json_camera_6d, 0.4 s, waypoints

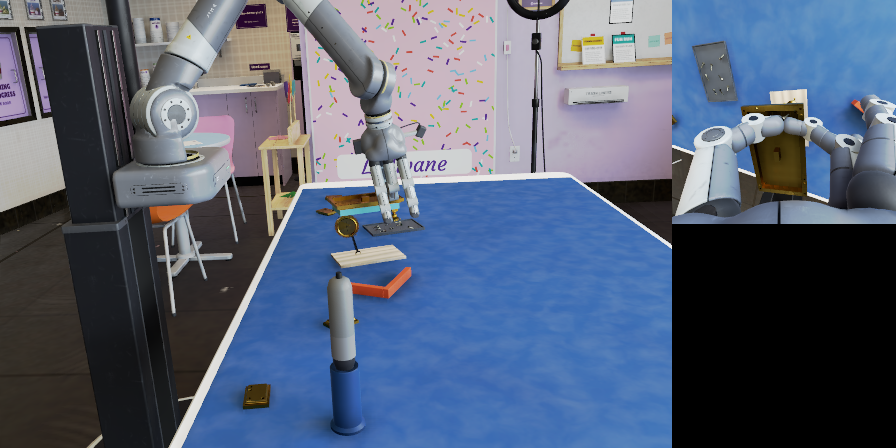R 128 -68 1450, 19 86 47, 13 45 -88, 0, tips 0 -12 158, 30 105 171, 0 8 159, -30 108 170. Base. Camera 504, -6 -96 -28
{"arm": {"position": [0.128, -0.068, 1.450], "rotation": [0.974, -0.225, 0.028, 0.130, 0.453, -0.882], "gripper": 0.000, "thumb": [0.000, -0.012, 0.158], "index": [0.030, 0.105, 0.171], "middle": [0.000, 0.008, 0.159], "ring": [-0.030, 0.108, 0.170]}, "base": [0.000, 0.000, 0.000]}

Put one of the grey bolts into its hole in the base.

{"arm": {"position": [0.128, -0.068, 1.450], "rotation": [0.974, -0.225, 0.028, 0.130, 0.454, -0.882], "gripper": 0.004, "thumb": [0.000, -0.016, 0.158], "index": [0.030, 0.111, 0.167], "middle": [0.000, 0.013, 0.159], "ring": [-0.030, 0.114, 0.166]}, "base": [0.000, 0.000, 0.000]}
